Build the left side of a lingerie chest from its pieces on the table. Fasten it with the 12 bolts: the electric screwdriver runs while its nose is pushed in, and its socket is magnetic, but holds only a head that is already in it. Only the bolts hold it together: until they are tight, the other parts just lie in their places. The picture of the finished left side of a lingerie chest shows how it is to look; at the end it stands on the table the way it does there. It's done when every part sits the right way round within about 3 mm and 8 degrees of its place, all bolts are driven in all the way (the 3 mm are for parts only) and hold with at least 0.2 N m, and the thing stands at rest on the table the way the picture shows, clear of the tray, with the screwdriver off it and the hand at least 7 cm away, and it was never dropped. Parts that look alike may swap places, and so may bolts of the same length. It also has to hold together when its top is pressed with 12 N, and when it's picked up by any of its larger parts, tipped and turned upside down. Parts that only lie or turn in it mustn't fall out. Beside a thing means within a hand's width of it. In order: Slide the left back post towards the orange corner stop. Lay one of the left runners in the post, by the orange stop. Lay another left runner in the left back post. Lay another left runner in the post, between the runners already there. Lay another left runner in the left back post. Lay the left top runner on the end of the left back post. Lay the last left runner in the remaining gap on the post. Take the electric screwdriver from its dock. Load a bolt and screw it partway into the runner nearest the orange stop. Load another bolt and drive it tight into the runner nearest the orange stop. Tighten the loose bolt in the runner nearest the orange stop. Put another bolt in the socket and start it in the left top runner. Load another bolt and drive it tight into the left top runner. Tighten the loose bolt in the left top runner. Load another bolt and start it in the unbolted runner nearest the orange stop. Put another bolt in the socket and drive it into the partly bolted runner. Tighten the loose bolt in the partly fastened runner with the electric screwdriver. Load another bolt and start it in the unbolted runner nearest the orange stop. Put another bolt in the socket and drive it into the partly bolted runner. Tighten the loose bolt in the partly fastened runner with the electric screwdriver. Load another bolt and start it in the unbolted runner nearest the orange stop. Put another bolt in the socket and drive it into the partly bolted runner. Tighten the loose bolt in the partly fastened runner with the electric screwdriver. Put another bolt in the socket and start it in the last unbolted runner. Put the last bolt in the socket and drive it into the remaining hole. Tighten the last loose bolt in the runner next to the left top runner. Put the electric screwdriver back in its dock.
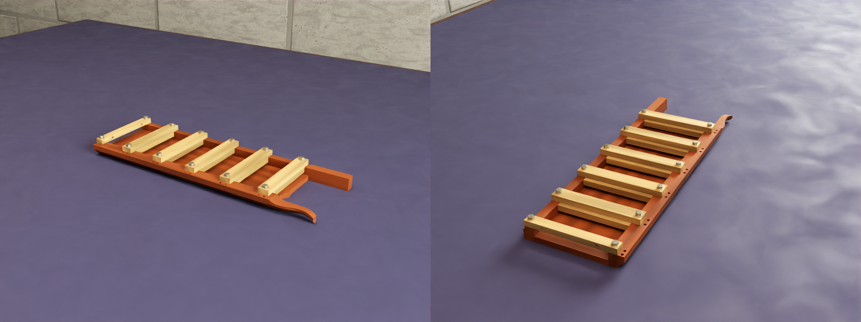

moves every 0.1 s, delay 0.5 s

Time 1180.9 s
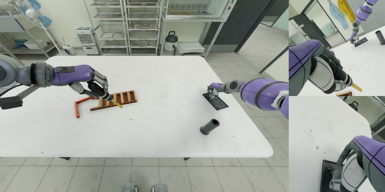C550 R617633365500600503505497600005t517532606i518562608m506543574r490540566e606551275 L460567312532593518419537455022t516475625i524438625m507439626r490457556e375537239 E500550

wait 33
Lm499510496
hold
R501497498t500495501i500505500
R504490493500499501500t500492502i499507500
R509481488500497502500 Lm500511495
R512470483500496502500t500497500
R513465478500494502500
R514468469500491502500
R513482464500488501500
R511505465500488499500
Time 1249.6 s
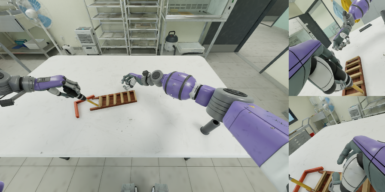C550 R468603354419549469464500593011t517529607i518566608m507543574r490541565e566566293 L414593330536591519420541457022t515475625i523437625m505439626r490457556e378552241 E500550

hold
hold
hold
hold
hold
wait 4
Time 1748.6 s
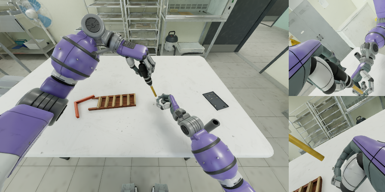C550 R517610335418542540539490591000t517539606i519551608m507544569r490541562e579602225 L502563333540592501412538530022t515475624i524438625m506439626r490457556e424562291 E500550

Li498511496
hold
hold
hold
hold
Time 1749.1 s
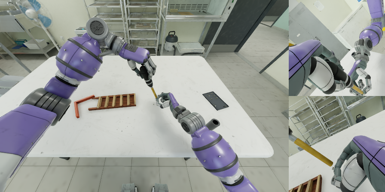C550 R516608335419546537538491592000t517539606i519551608m507544569r490541562e579601228 L503565333540592500414538534022t515475624i524438625m506439626r490457556e426563292 E500550

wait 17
Li498510497
hold
hold
hold
hold
hold
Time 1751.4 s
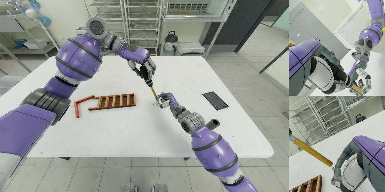C550 R516608335419546537537491592000t517539606i519551608m507544569r490541562e579601228 L503565333540592500414538534022t515476624i523438625m506439626r490457556e426563292 E500550

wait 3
R500499499500505502500 Lt501478494
R500497497500511504500
R501496496499512503500
R502496498
R502497500500502500500
hold
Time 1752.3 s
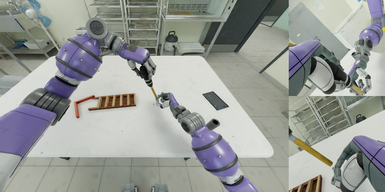C550 R517608335420546538538490592000t517539606i519551608m507544569r490541562e578602227 L503565333540592500414538534022t515475624i523438625m506439626r490457556e426563292 E500550

hold
hold
hold
hold
hold
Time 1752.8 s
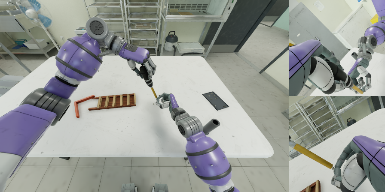C550 R518606335423543547549493587000t517539606i519551608m507544569r490541562e569605222 L503565333540592500414538534022t515476624i523438625m506439626r490457556e426563292 E500550

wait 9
R500500501502500501500
R500500503504498501500
R500500503505498501500
hold
hold
R500499499
hold
R500498499
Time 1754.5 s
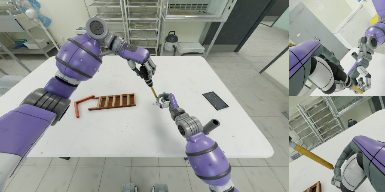C550 R517606335422541548549491587000t517539606i519551608m507544569r490541562e569605222 L502565333540592500414538534022t515476624i523438625m506439626r490457556e426563292 E500550

hold
hold
hold
hold
hold
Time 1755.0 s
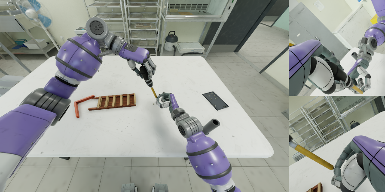C550 R517606335422540548548488587000t517539606i519551608m507544569r490541562e570605222 L503565333540592500414538534022t515476624i523438625m506439626r490457556e426563292 E500550

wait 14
R500500500501499502500
R500500500502498504500
R500501500504498507500
R499502501506498510500
R499502501507497512500
R499502501507496513500
R499502501507497513500
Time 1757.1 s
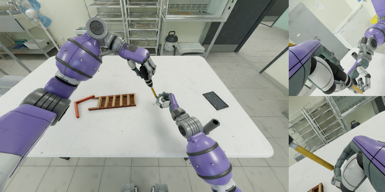C550 R517605335420537548547489588000t517539606i519551608m507544569r490541562e571604222 L503565333540592500414538534022t515476624i523438625m506439626r490457556e426563292 E500550

R498501502506497512500
R499500501504498507500
R500500500
R499500499500500501500
L500499500
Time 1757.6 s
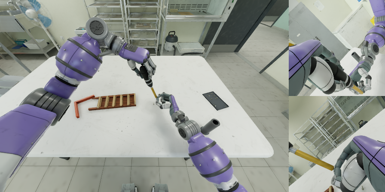C550 R516605336412514546545488589000t517539606i519551608m507544569r490541562e577602223 L503565333540592500414538534022t515476624i523438625m506439626r490457556e426563292 E500550

R500500500
hold
hold
hold
hold
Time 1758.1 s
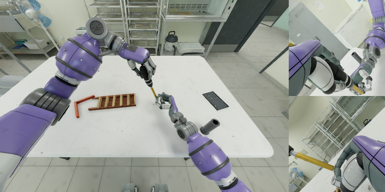C550 R516605336411506545544488589000t517539606i519551608m507544569r490541562e578602225 L502565333540592500414538534022t515476624i523438625m506439626r490457556e426563292 E500550

hold
hold
hold
hold
Lt500478494
hold
hold
Lt502478494
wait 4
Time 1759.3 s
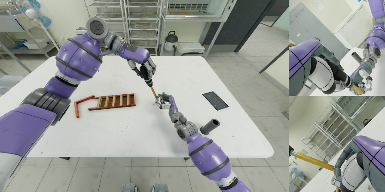C550 R516605336411506545544488589000t517539606i519551608m507544569r490541562e578602225 L503565333540592500414538534022t514476624i523438625m506439626r490457556e426563292 E500550

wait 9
Lt503477494
hold
hold
Li499510496
hold
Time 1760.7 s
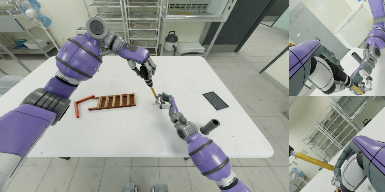C550 R516605336411506545544488589000t517539606i519551608m507544569r490541562e578602225 L503565333540592500414538534022t514476624i523438625m506439626r490457556e426563292 E500550

hold
hold
hold
hold
hold
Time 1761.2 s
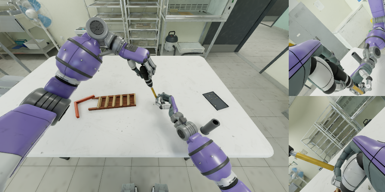C550 R516605336411506545544488589000t517539606i519551608m507544569r490541562e578602225 L503565333540592500414538534022t515476625i524438625m506439626r490457556e426563292 E500550

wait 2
Rt500501500i500499500
Rt500499500i500501500
hold
Rt500498500i500502500
Rt500497500i500503500
Rt500495500i499504500
Rt500493502i499509500m500500502r500499502
Rt500495501m500499503r500499503
Rt500499500m499499503r500499503
Rm499500503r500500502
Rt500495500i499506500
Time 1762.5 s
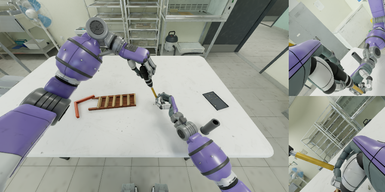C550 R516605336411506545544488589000t517536606i519553608m507544570r490541562e578602225 L503565333540592500414538534022t515476625i524438625m506439626r490457556e426563292 E500550

Rr500500501 L500499499
Rt500495500
hold
hold
Rt500499500i500501500
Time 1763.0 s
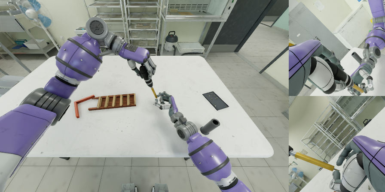C550 R516605336411506545544488589007t517531606i518563608m506544574r490540565e578602225 L503565333540592500414538534022t515476625i524438625m506439626r490457556e426563292 E500550

R501500499t499494501i499506500 L499497500
R503500498t500497500i500501499 L497494500
R507500496t499495500i499505500 L496491499
R511499495t499494500i499506500 L496490499
R507497502499499498500i499507500 L491496505500499500500
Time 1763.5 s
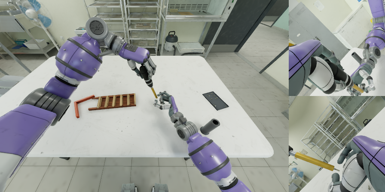C550 R516605336411506545544488589014t517526606i517567608m506544574r490540566e578602225 L503565333540592500414538534022t515476625i524438625m506439626r490457556e426563292 E500550

R500496513497497495500 L484504514499497500500
R492495523495494492500 L475512524497494499500
R491496528493492490500 L468516531496491499500
R491495528492491488500 L463517534496489499500
R492494526492491488500 L461514535497488499500
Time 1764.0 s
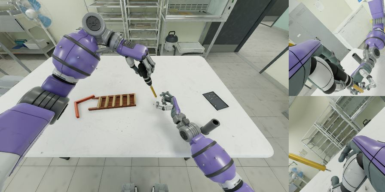C550 R519605335411507545544488589027t516518607i516576608m506544574r490540566e582600224 L500561333540592501414538533022t515476625i524438625m506439626r490457556e425561292 E500550

R492493526492491488500 L460516535496487499500e492491501
R493495526493492488500e516466550 L463519534496487500500i498509497
R494495526494493489500 L465523532496487500500
R494496523494494490500 L471524527496488499500
R495496521495495492500 L478527519497490499500
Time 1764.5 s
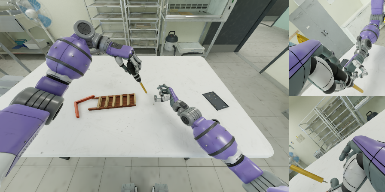C550 R515605346409527531530492595029t516517607i516577608m506544574r490540566e591595244 L485571347542591501410541517022t515476625i524438625m506439626r490457556e422563290 E500550

R497497517497496494500 L488528511498492500500
R499498511498498497500 L496525505
L500518502500498500500
L501510499500499500500
L500504499
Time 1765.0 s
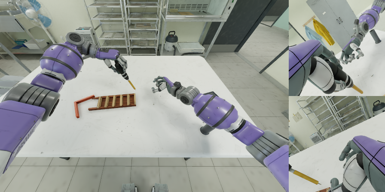C550 R511602359412546516517499599029t516517607i516577608m506544574r490540566e595577268 L467581363543590503410543494022t515476625i523438625m506439626r490457556e421558292 E500550

hold
hold
hold
hold
hold
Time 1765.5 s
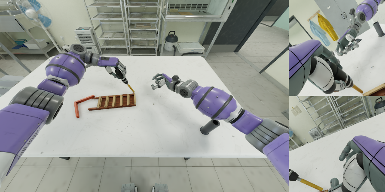C550 R511601362413548513515500599029t516517607i516577608m506544574r490540566e594574271 L466590364543590504410543490022t515476625i523438625m506439626r490457556e422561291 E500550

hold
hold
hold
hold
hold
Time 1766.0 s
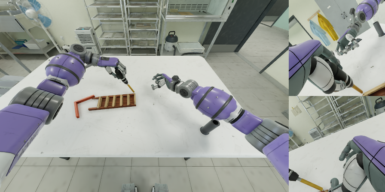C550 R511601362413548513515500599029t516517607i516577608m506544574r490540566e594574271 L466590365543590504410543490022t515476625i523438625m506439626r490457556e422561291 E500550

Lt501477494
hold
hold
hold
hold
hold
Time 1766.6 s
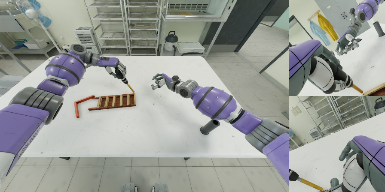C550 R511601362413548513515500599029t516517607i516577608m506544574r490540566e594574271 L466590365543590504410543490022t515476625i523438625m506439626r490457556e422561291 E500550

hold
hold
hold
hold
hold
Lt501477493
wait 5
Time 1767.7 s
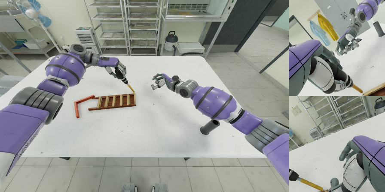C550 R511601362413548513515500599029t516517607i516577608m506544574r490540566e594574271 L466590365543590504410543490022t515476625i523438625m506439626r490457556e422561291 E500550

hold
hold
hold
Lt502478493
hold
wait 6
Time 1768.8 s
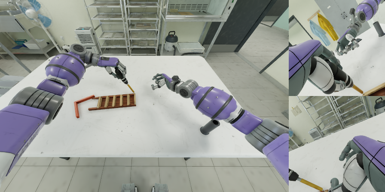C550 R511601362413548513515500599029t516517607i516577608m506544574r490540566e594574271 L466590365543590504410543490022t515476624i523438625m506439626r490457556e422561291 E500550

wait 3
L500500500
L500501500
L499503500
L499503500
L499503500
L499502500
L499502500
L499502500
